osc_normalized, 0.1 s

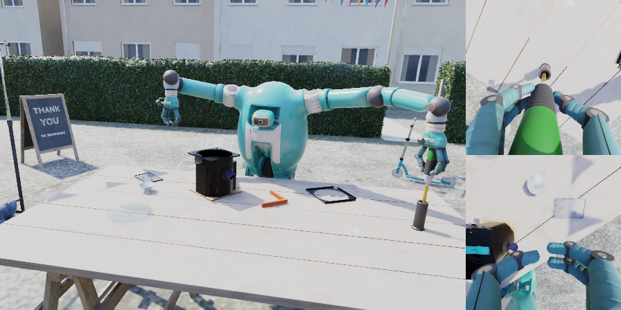R 398 -389 300, 1 -1 -100, -31 -95 0, 10, tips 0 -14 129, 12 13 131, -12 13 131. L 368 747 241, 1 4 -100, -67 -74 -4, 26, tips 0 21 144, 12 -21 146, -12 -22 146. Base. Camera 1729 554 587, -88 -40 -26, -42 91 3

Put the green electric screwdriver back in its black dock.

[0.000, 0.000, 0.000, 0.000, 0.000, 0.000, 0.84, 0.000, 0.000, 0.000, 0.000, 0.000, 0.000, 0.000, 0.000, 0.000, 0.000, 0.002, -0.077, 0.000, 0.000, 0.000, 0.82, 0.000, 0.000, 0.006, 0.000, 0.000, 0.000, 0.000, 0.000, 0.000, 0.000, 0.000, 0.000]
